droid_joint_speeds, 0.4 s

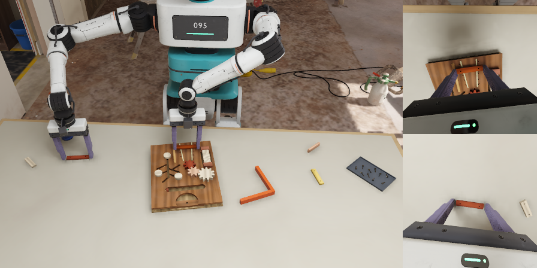R joints 62 73 -81 90 -98 72 10, 426 -462 17, 0 0 -100, 15 -99 0, 94. L joints 100 0 -122 97 -84 54 -77, 371 -40 42, 1 -5 -100, -17 98 -5, 79. Torso joints 357. Base. Camera 1364 76 975, -75 -4 -66, -6 100 0

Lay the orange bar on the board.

[0.00, 0.00, 0.00, 0.00, 0.00, 0.00, 0.00, 0.36, 0.00, 0.00, 0.00, 0.00, 0.00, 0.00, 0.00, 0.27, 0.000, 0.000, 0.000, 0.000]
